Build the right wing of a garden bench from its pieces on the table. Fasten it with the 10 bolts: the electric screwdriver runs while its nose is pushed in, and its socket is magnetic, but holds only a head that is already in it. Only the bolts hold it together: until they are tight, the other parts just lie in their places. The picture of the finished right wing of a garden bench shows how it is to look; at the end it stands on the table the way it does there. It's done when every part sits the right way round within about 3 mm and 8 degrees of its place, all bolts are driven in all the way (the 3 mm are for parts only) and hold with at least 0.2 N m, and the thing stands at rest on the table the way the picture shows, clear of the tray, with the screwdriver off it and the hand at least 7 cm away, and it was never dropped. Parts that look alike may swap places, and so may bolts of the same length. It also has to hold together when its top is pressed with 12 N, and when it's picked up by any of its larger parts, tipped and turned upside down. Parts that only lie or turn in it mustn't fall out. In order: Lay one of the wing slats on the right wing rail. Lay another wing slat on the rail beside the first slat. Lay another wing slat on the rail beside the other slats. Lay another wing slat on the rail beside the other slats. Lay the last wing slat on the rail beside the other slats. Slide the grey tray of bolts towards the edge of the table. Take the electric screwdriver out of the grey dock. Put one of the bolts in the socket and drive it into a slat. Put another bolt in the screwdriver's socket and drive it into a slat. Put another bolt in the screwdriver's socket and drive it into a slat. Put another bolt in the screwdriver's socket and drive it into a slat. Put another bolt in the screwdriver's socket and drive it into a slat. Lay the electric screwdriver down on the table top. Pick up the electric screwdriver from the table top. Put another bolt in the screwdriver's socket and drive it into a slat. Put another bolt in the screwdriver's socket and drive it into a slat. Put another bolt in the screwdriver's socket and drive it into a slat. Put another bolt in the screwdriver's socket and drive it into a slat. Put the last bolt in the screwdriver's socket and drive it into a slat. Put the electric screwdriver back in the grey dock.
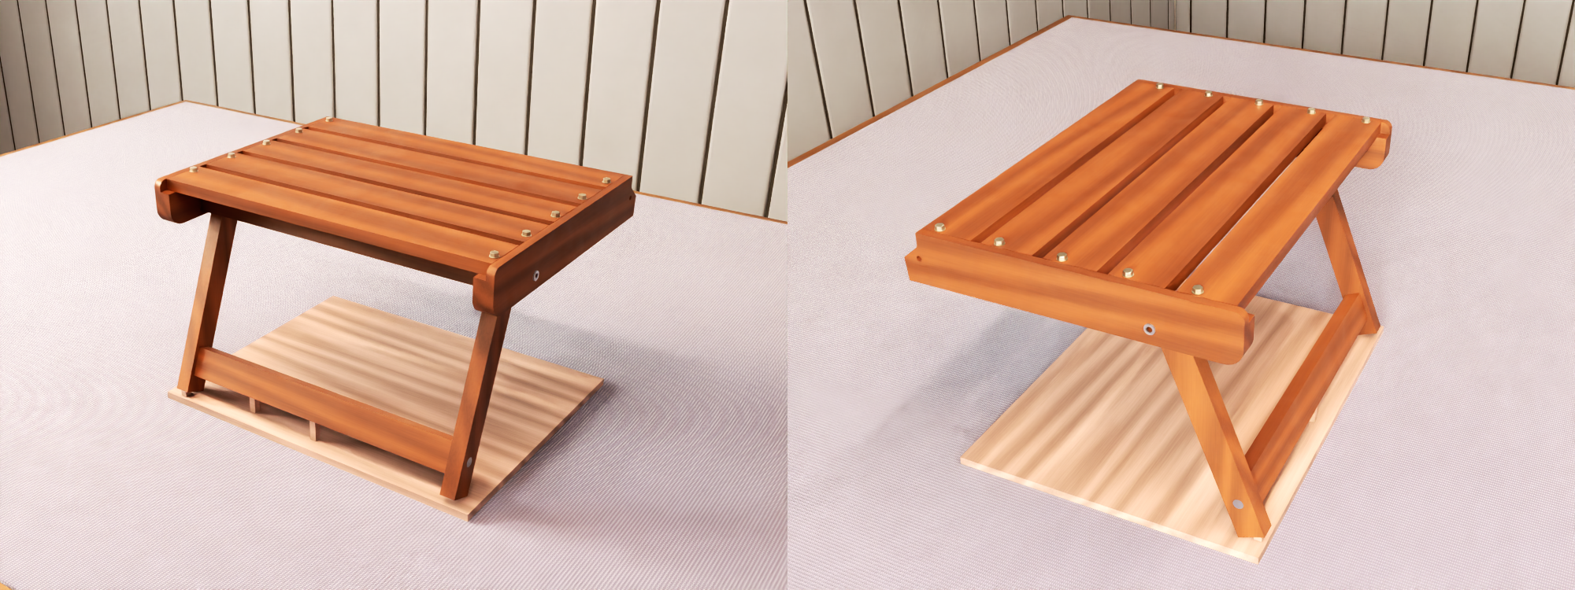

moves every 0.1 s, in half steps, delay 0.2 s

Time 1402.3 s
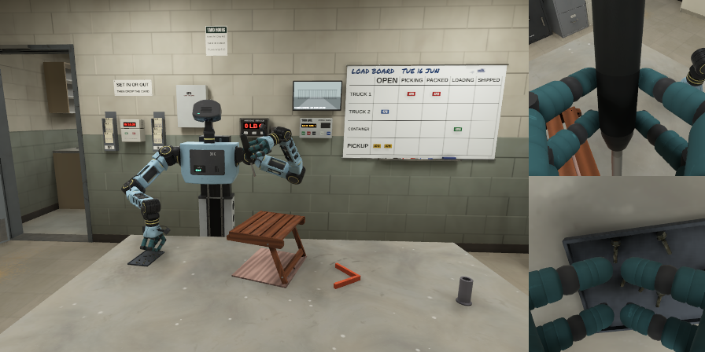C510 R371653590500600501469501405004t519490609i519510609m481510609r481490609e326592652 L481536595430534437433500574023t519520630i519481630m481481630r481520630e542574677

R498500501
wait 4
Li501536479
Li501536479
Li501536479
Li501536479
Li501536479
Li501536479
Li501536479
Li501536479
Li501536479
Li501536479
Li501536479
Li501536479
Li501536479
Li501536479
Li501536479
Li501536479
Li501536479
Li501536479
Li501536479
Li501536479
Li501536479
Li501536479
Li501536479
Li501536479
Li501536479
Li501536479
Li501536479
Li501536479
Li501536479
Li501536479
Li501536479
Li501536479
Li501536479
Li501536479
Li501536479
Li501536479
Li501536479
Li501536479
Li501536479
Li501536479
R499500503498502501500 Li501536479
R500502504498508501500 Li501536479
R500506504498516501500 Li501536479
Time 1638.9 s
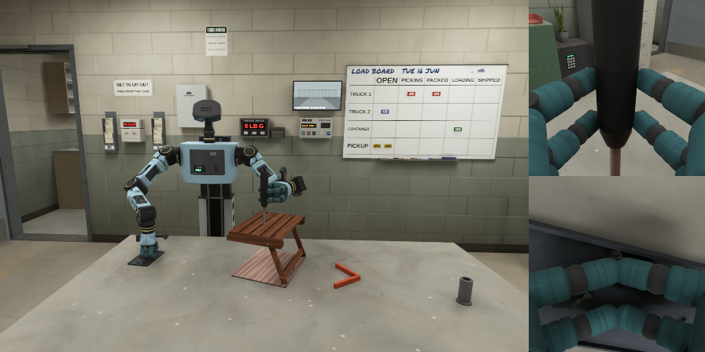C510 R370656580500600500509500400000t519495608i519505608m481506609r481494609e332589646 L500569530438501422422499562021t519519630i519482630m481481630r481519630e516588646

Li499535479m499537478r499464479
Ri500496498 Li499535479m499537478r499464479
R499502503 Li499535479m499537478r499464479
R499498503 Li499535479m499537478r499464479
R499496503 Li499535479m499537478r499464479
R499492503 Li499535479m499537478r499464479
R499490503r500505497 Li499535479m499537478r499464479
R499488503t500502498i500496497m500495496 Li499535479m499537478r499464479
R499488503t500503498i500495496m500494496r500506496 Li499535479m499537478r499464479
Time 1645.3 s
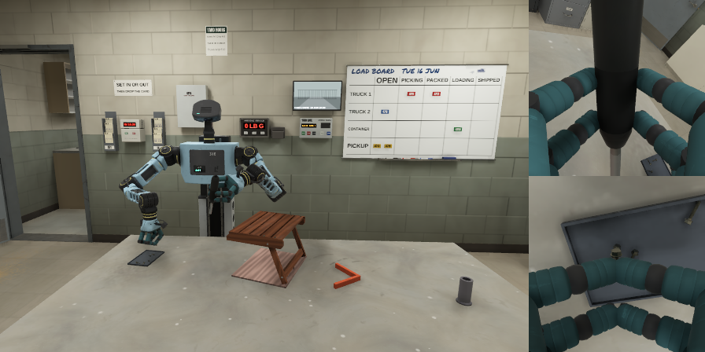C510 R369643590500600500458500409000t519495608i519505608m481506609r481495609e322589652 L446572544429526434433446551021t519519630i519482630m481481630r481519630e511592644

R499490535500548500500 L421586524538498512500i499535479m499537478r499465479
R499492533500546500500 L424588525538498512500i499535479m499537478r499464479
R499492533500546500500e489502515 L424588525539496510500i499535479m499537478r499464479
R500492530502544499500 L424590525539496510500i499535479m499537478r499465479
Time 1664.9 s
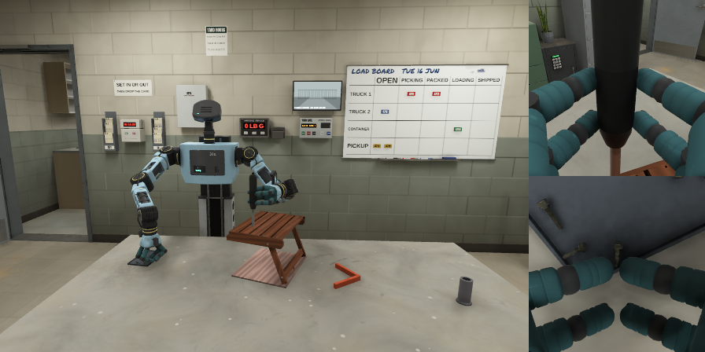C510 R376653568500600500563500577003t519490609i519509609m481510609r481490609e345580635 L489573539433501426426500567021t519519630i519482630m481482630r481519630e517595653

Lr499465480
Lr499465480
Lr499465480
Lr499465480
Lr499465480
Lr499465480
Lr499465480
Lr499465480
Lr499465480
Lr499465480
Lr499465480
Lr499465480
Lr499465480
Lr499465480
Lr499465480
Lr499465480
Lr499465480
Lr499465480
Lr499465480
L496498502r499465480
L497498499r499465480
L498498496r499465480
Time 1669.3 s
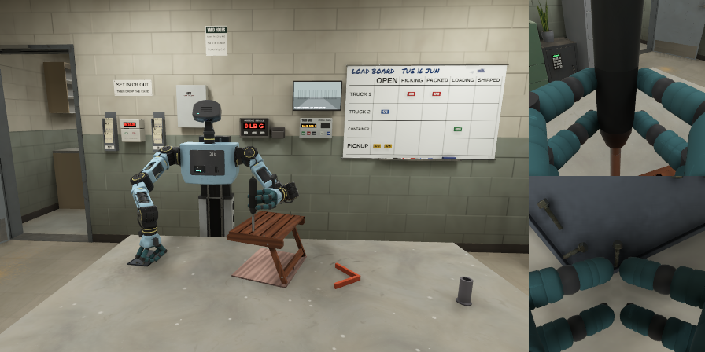C510 R376653568500600500563500577003t519490609i519509609m481510609r481490609e345580635 L489576534433501426426500567021t519519630i519482630m481482630r481519630e514594649

L498504505r499465480
L497502503r499465480
L497504503r499465480
Lr499465480
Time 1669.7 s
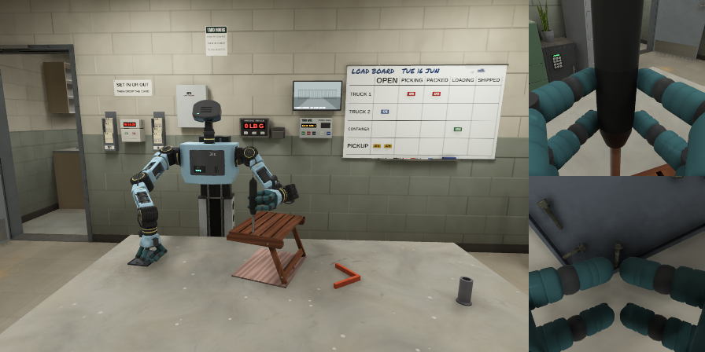C510 R376653568500600500563500577003t519490609i519509609m481510609r481490609e345580635 L489578535433501426426500567021t519519630i519482630m481482630r481519630e514595650

L499504503i499535479r499465480
Li499535479r499465480
L499506503i499535479r499465480
L499508503r499465480
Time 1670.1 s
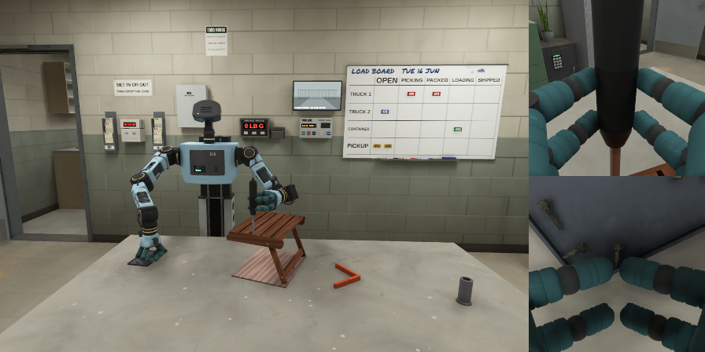C510 R376653568500600500563500577003t519490609i519509609m481510609r481490609e345580635 L489578535433501426426500567021t519519630i519482630m481482630r481519630e514595650

Lr499465480
L498508501r499465480
Lr499465480
Lr499465480
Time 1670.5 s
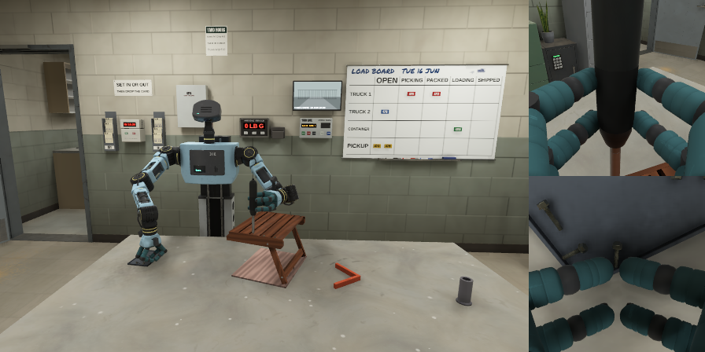C510 R376653568500600500563500577003t519490609i519509609m481510609r481490609e345580635 L489578535433500425425500567021t519519630i519482630m481482630r481519630e513595650

Lr499465480
L499506503r499465480
Lr499465480
L499506503r499465480
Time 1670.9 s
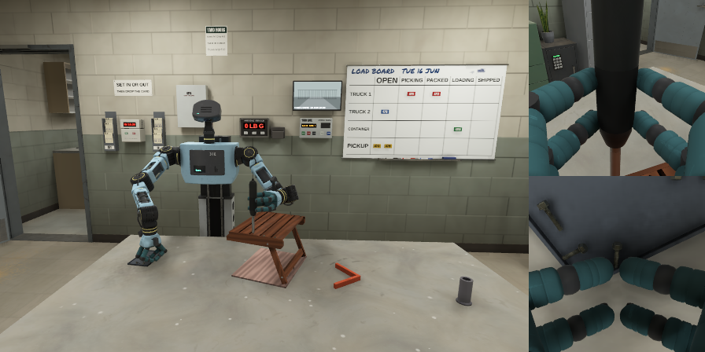C510 R376653568500600500563500577003t519490609i519509609m481510609r481490609e345580635 L489579535433500426426500567021t519519630i519482630m481482630r481519630e513595650

Lr499465480
L498506501r499465480
Lr499465480
Lr499465480
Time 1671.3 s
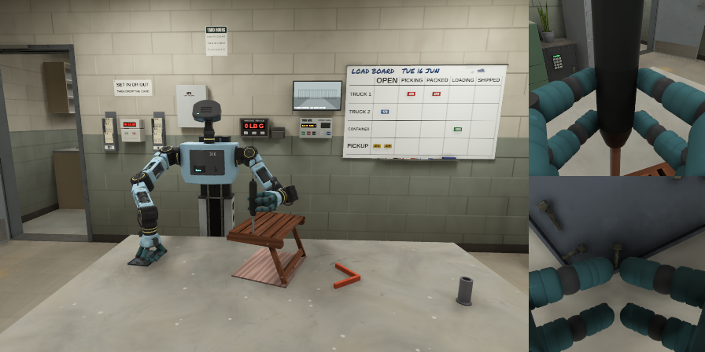C510 R376653568500600500563500577003t519490609i519509609m481510609r481490609e345580635 L489579535433500425425500567021t519519630i519482630m481482630r481519630e513595650

L499506503r499465480
Lr499465480
Lr499465480
Lr499465480
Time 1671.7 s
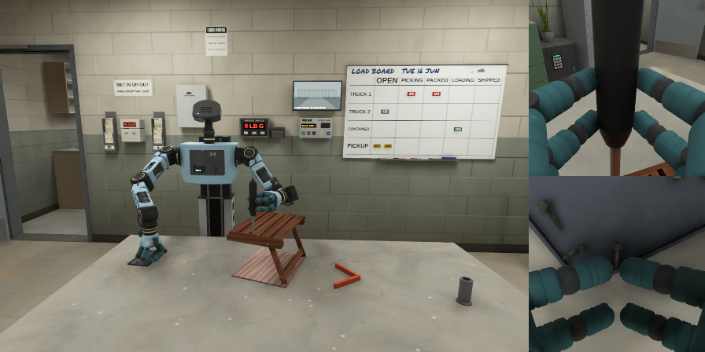C510 R376653568500600500563500577003t519490609i519509609m481510609r481490609e345580635 L489579535433500425425500567021t519519630i519482630m481482630r481519630e513595650

L498506501
hold
hold
L499508503
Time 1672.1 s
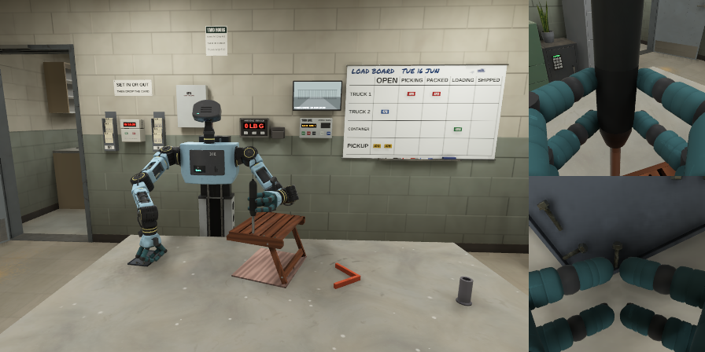C510 R376653568500600500563500577003t519490609i519509609m481510609r481490609e345580635 L489579535433500425425500567021t519519630i519482630m481482630r481519630e513595650

hold
hold
hold
hold
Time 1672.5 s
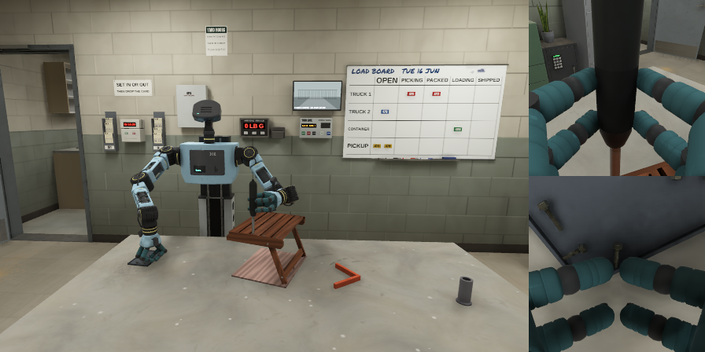C510 R376653568500600500563500577003t519490609i519509609m481510609r481490609e345580635 L489579535433500425425500567021t519519630i519482630m481482630r481519630e513596650

hold
hold
hold
hold
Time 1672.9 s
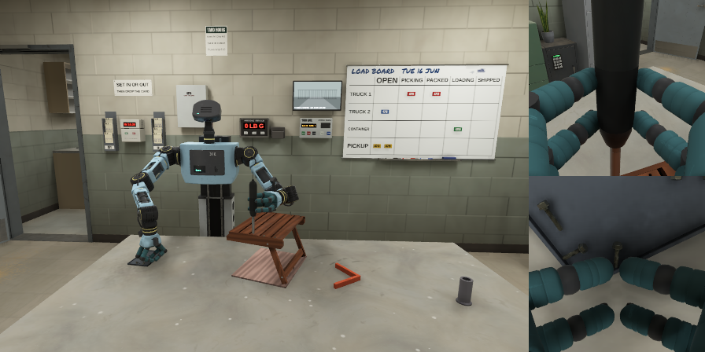C510 R376653568500600500563500577003t519490609i519509609m481510609r481490609e345580635 L489579535433500425425500567021t519519630i519482630m481482630r481519630e513596650

L498506501
L498508501
hold
hold
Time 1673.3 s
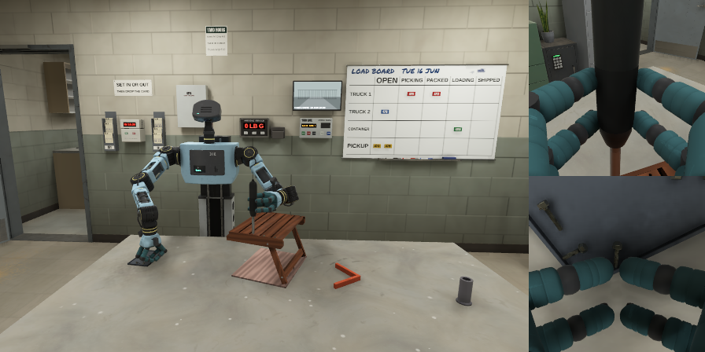C510 R376653568500600500563500577003t519490609i519509609m481510609r481490609e345580635 L489579535433500425425500567021t519519630i519482630m481482630r481519630e513596650

hold
hold
hold
hold
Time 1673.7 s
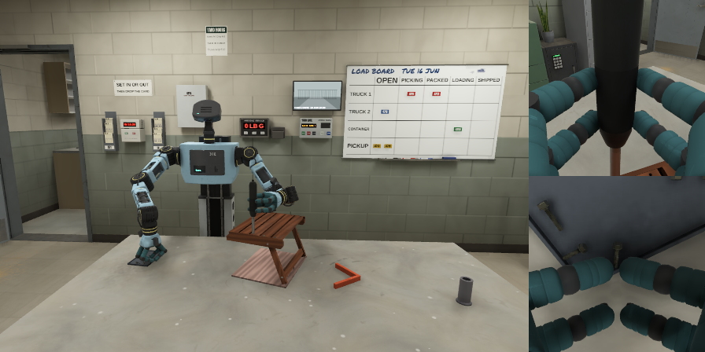C510 R376653568500600500563500577003t519490609i519509609m481510609r481490609e345580635 L489580535433500425425500567021t519519630i519482630m481482630r481519630e513596650

L499506503
L499508503
hold
hold
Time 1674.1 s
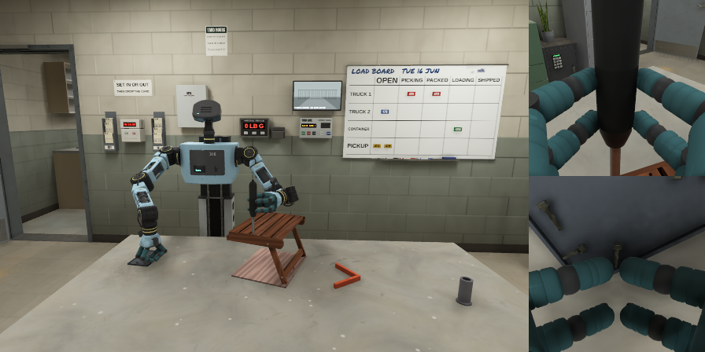C510 R376653568500600500563500577003t519490609i519509609m481510609r481490609e345580635 L489580535433500425425500567021t519519630i519482630m481482630r481519630e513596650

hold
hold
hold
hold
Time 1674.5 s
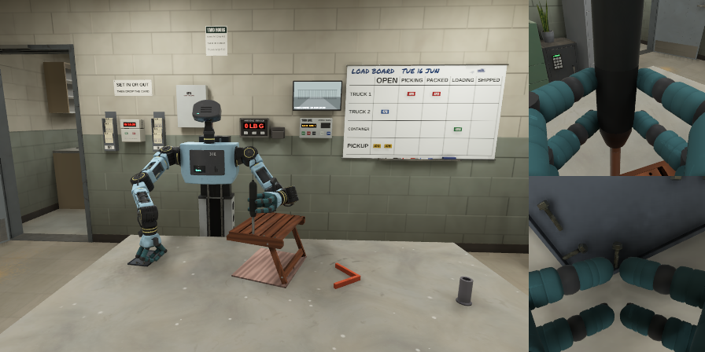C510 R376653568500600500563500577003t519490609i519509609m481510609r481490609e345580635 L489580535433500425425500567021t519519630i519482630m481482630r481519630e513596650

hold
hold
hold
L498508501
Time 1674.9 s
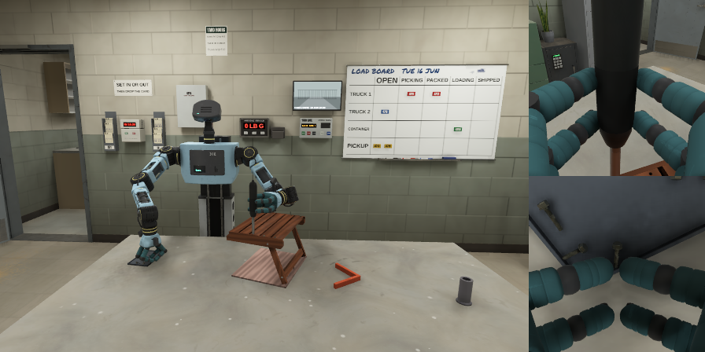C510 R376653568500600500563500577003t519490609i519509609m481510609r481490609e345580635 L489580535433500425425500567021t519519630i519482630m481482630r481519630e513596650

hold
hold
hold
hold
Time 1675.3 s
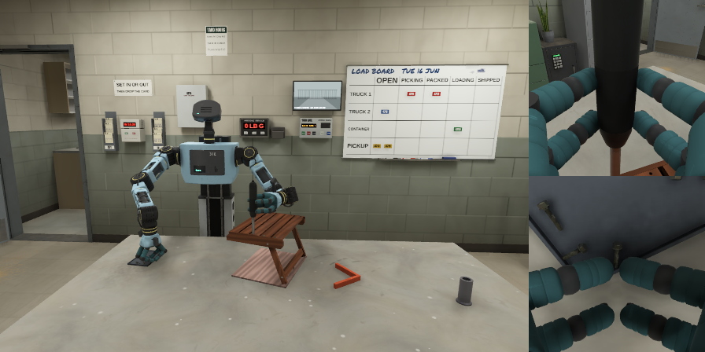C510 R376653568500600500563500577003t519490609i519509609m481510609r481490609e345580635 L489580535433500425425500567021t519519630i519482630m481482630r481519630e513596650

hold
L499508503
hold
hold
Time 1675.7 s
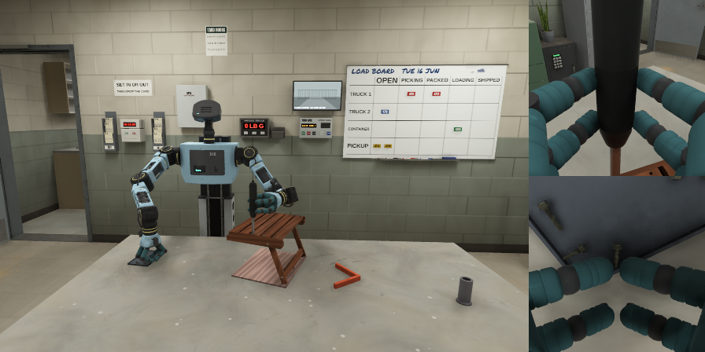C510 R376653568500600500563500577003t519490609i519509609m481510609r481490609e345580635 L489580535433500425425500567021t519519630i519482630m481482630r481519630e513596650

hold
Lt500475489i500530483m500532482r500462477
Lt500474488i500529484m500530483
Lm500531483
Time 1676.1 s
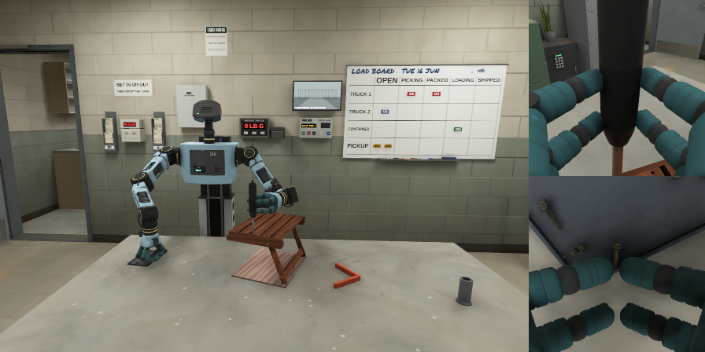C510 R376653568500600500563500577003t519490609i519509609m481510609r481490609e345580635 L490580535434500425425500566020t519521631i519485628m481484628r481521631e513596650

Li500531482m500533481
Lt500476490
hold
L496476502
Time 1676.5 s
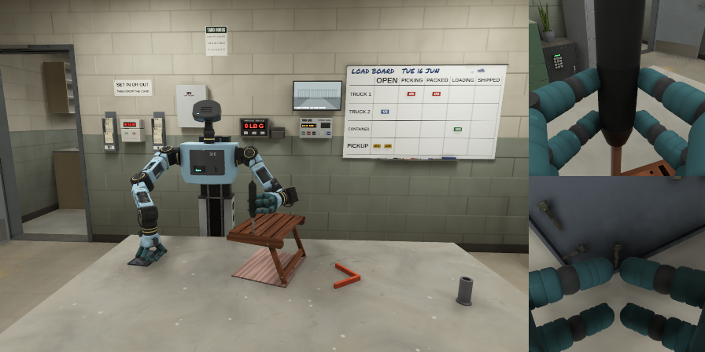C510 R376653568500600500563500577003t519490609i519509609m481510609r481490609e345580635 L489580535433500425425500567020t519520630i519484629m481483629r481520630e513596650

L496430502
L496418502
L496432506
L497468508
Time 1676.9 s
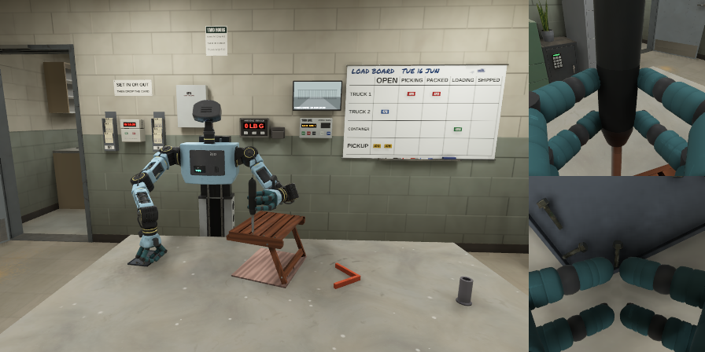C510 R376653567500600500563500577003t519490609i519509609m481510609r481490609e345580635 L489573534433501426426500567020t519520630i519484629m481483629r481520630e515593649

hold
R499500503
hold
Lt500476489
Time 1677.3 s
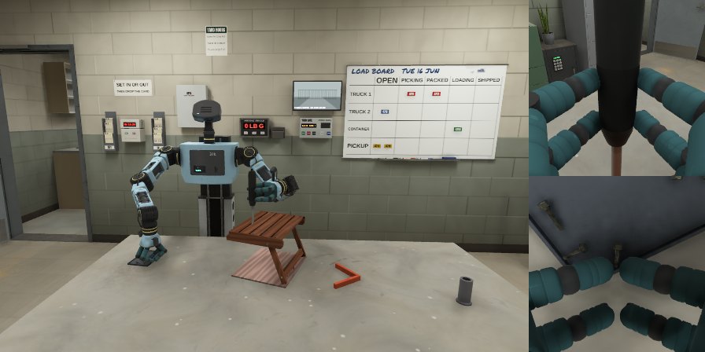C510 R376653568500600500563500577003t519490609i519509609m481510609r481490609e345580635 L489569535433501426426500567020t519520630i519484629m481483629r481520630e515592648

hold
Lm500533481
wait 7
Li500532482m500533482
hold
hold
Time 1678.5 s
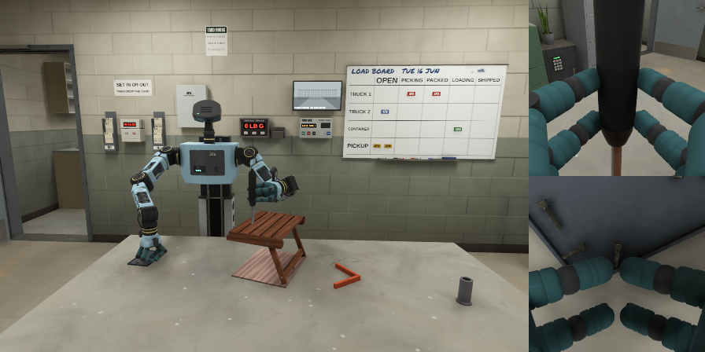C510 R376653568500600500563500577003t519490609i519509609m481510609r481490609e345580635 L489569535433501426426500567020t519520630i519483629m481483629r481520630e515592648

hold
Lm500534481
hold
hold
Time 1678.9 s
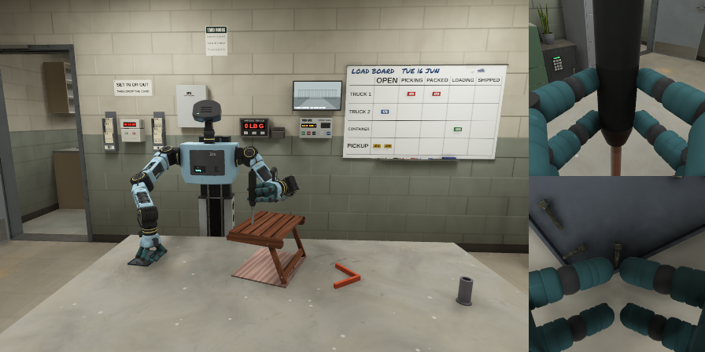C510 R376653568500600500563500577003t519490609i519509609m481510609r481490609e345580635 L489569535433501426426500567020t519519630i519483630m481482630r481519630e515592648

hold
hold
hold
hold
hold
hold
hold
hold
hold
hold
Lr500463477
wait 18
Lm500534482
hold
hold
Lm500534481
hold
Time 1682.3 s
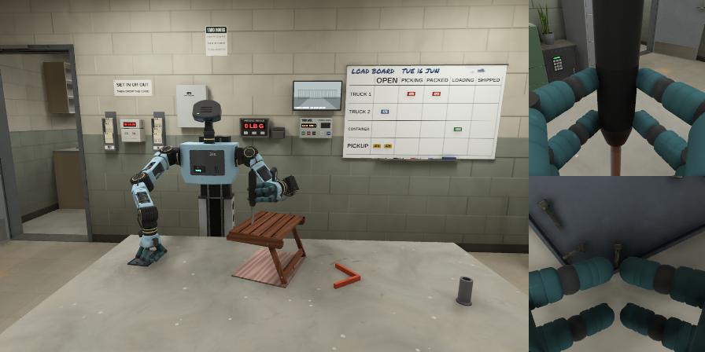C510 R376653568500600500563500577003t519490609i519509609m481510609r481490609e345580635 L489569535433501426426500567020t519519630i519483630m481482630r481519630e515592648

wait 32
L493496505502500499500
L487494510506500498500
L475492519511500495500
L460488530518498492500e530484516
L443484541528498488500
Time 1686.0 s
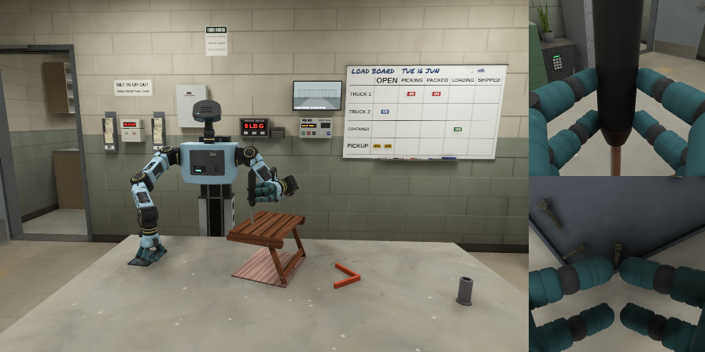C510 R376653567500600500563500577003t519490609i519509609m481510609r481490609e345580635 L488569535433503426425499567020t519519630i519483630m481482630r481519630e517592649

L426482551536498487500
L419486555540498488500
L419490555542496487500
L426502551543494484500
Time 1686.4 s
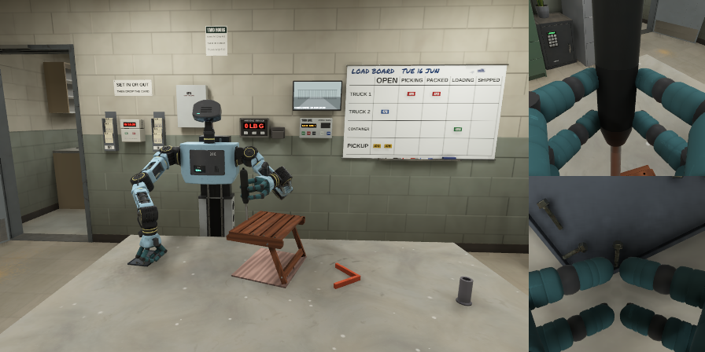C510 R376653568500600500563500577003t519490609i519509609m481510609r481490609e345580635 L478567541435520427424492565020t519519630i519483630m481482630r481519630e524587652

L436518544543494484500
L446542538543492484500
L457562531543492484500
L463576526542490482500
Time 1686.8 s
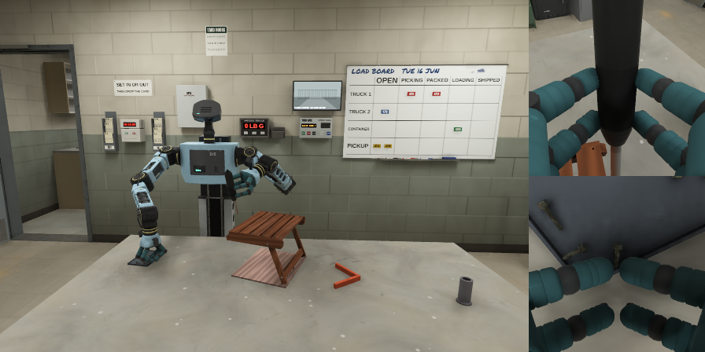C510 R376653568500600500563500577003t519490609i519509609m481510609r481490609e345580635 L466570549440543432421483559020t519519630i519483630m481482630r481519630e525581649

L467582525541490483500
L466584523541488483500
L468586522540488481500
L468586522539486479500
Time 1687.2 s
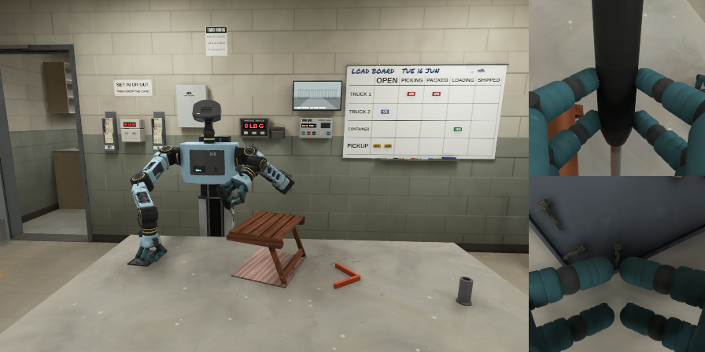C510 R376653568500600500563500577003t519490609i519509609m481510609r481490609e345580635 L460584554449565443416477549020t519519630i519483630m481482630r481519630e521581645

L468586522539486479500
L466586523539484479500
L465586521538484478500
L465588521536484478500
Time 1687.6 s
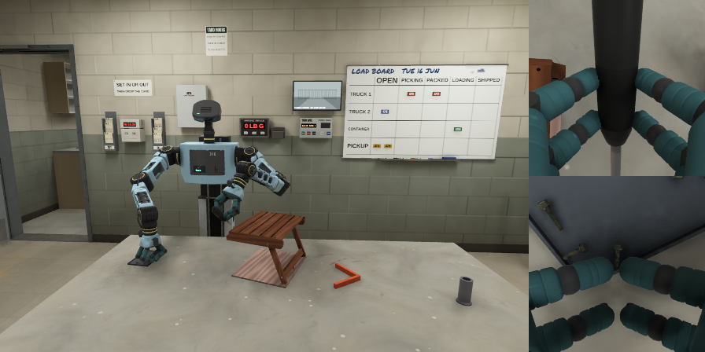C510 R376653568500600500563500577003t519490609i519509609m481510609r481490609e345580635 L455600557462582457410477536020t519519630i519482630m481482630r481519630e515583640

L467588520536484476500
L468588522535482475500
L468588522535482475500
L467586520533482475500e425498471
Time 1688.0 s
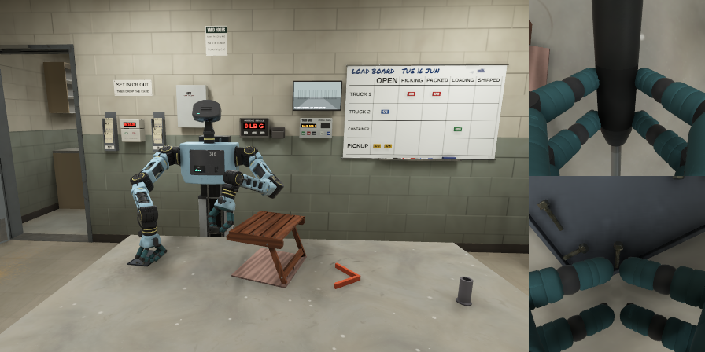C510 R376653568500600500563500577003t519490609i519509609m481510609r481490609e345580635 L450616560477594474404482522020t519519630i519482630m481482630r481519630e504584635

L469586519531484476500
L472578516526486478500
L478572516521488483500
L485562511512492488500
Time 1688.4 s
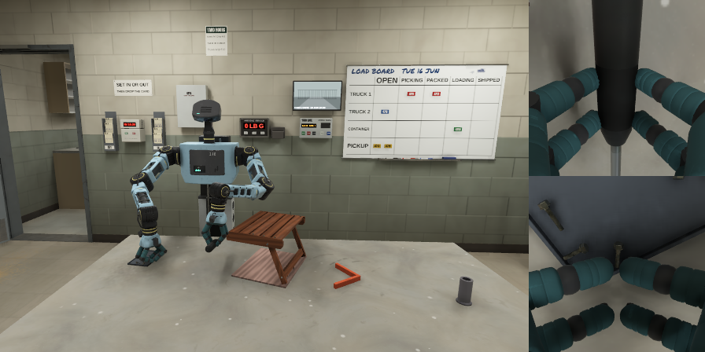C510 R376653568500600500563500577003t519490609i519509609m481510609r481490609e345580635 L445630563491599490401492511020t519519630i519482630m481482630r481519630e495584631

L492554508506494493500
L498544505
L500536504
L500528504
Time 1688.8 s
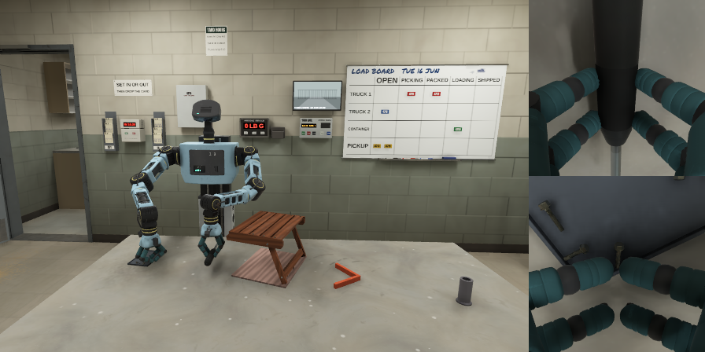C510 R376653568500600500563500577003t519490609i519509609m481510609r481490609e345580635 L442643565500600500400500504020t519519630i519482630m481482630r481519630e484585630

L499520503
L499510503
hold
hold
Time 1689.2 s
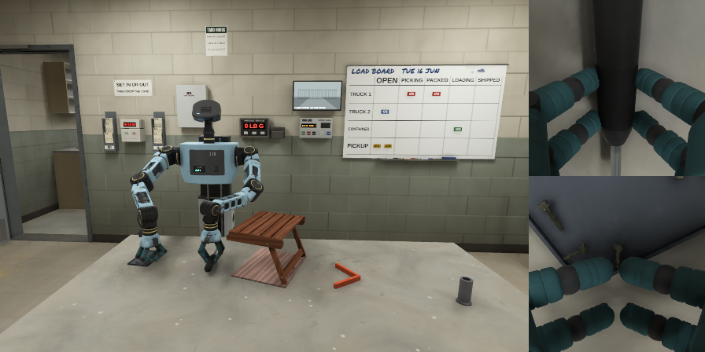C510 R376653568500600500563500577003t519490609i519509609m481510609r481490609e345580635 L442649565500600500400500504020t519519630i519482630m481482630r481519630e483587630

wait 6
L501498502
hold
L501500502
hold
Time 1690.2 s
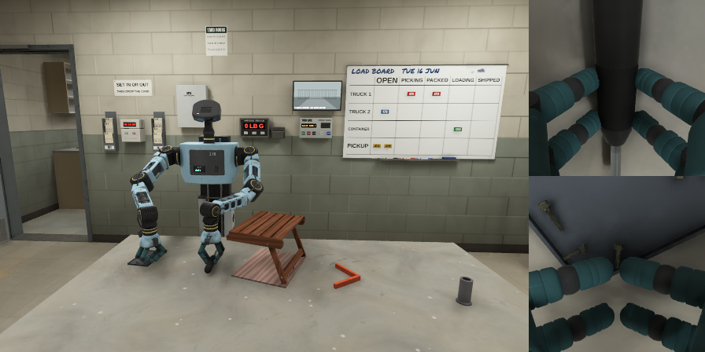C510 R376653568500600500563500577003t519490609i519509609m481510609r481490609e345580635 L442649565500600500400500504020t519519630i519482630m481482630r481519630e483587630

L500500504
hold
hold
L501498502
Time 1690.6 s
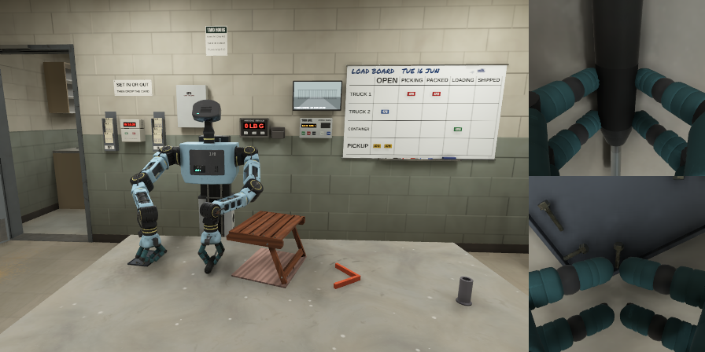C510 R376653568500600500563500577003t519490609i519509609m481510609r481490609e345580635 L442650566500600500400500504020t519519630i519482630m481482630r481519630e483587630

L501500502
hold
hold
L501500502
hold
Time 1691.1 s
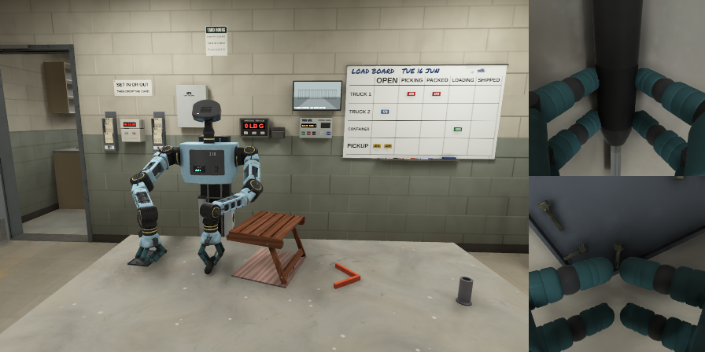C510 R376653568500600500563500577003t519490609i519509609m481510609r481490609e345580635 L442650565500600500400500504020t519519630i519482630m481482630r481519630e483587631

L501496502
hold
hold
hold
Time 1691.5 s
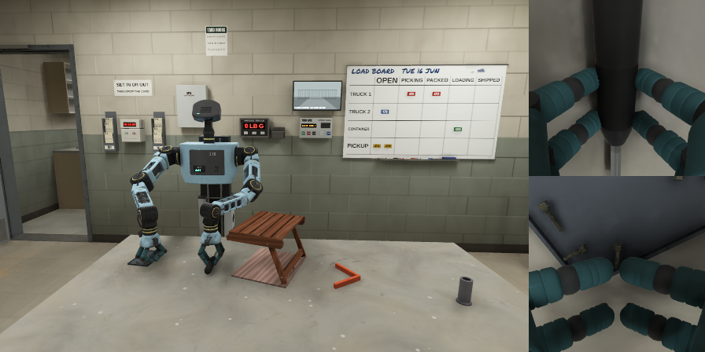C510 R376653568500600500563500577003t519490609i519509609m481510609r481490609e345580635 L442650565500600500400500504020t519519630i519482630m481482630r481519630e483587630

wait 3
L500498504t500485494i500523490m500524489r500474487
Lt500496499i500506498m500506498r500494498
Lt500502500i500499500m500498500r500502500
Lt500504500i500497500m500497500r500504500
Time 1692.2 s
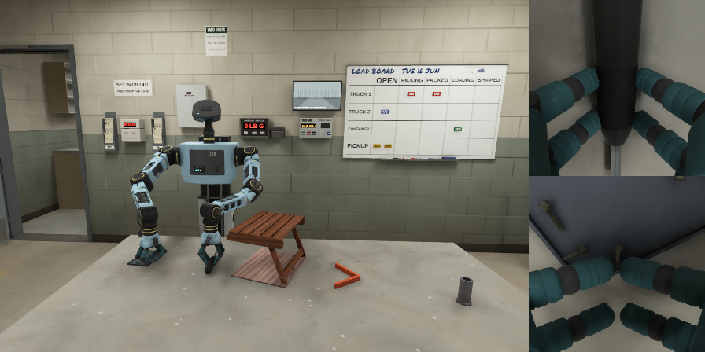C510 R376653568500600500563500577003t519490609i519509609m481510609r481490609e345580635 L442650565500600500400500504021t519519630i519482630m481482630r481519630e483587631

Lt500506500i500494500m500493500r500506500
Lt500507500i500492500m500492500r500507500
Lt500505501r500505501
hold
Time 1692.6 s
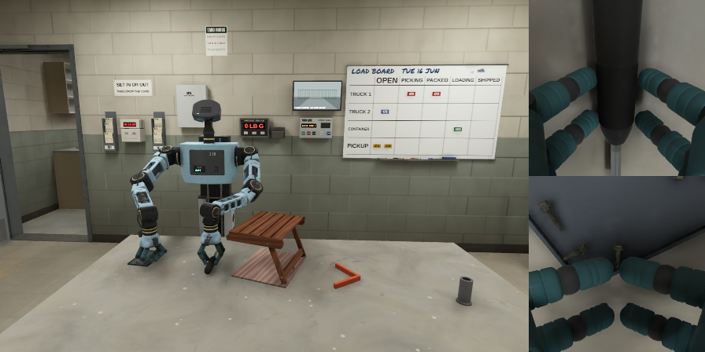C510 R376653568500600500563500577003t519490609i519509609m481510609r481490609e345580635 L442650565500600500400500504032t519525630i519476630m481476630r481525630e483587631

Li500498501m500499501
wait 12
L503500501
hold
L502502499
